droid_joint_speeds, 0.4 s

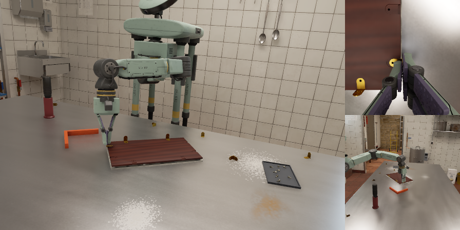R joints -53 104 92 85 85 86 -71, 823 124 45, 13 10 -99, 63 -78 0, 0. Torso joints 543. Base. Camera 1539 603 403, -91 -31 -29, -34 94 8

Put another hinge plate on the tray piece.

[-0.02, -0.02, 0.01, 0.02, 0.01, -0.02, 0.00, 1.00, 0.000, 0.000, 0.000, 0.000]
